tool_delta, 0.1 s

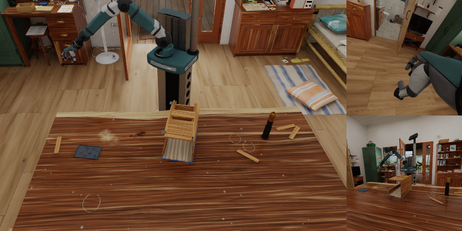R -728 1040 1631, -14 93 -34, -92 0 38, 25, tips 16 19 106, 17 74 107, 7 44 74. Base. Camera 1282, 1 69 73, 100 -1 0

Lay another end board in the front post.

R512491505501500498499t500500500i500500500m500500500 B500500550
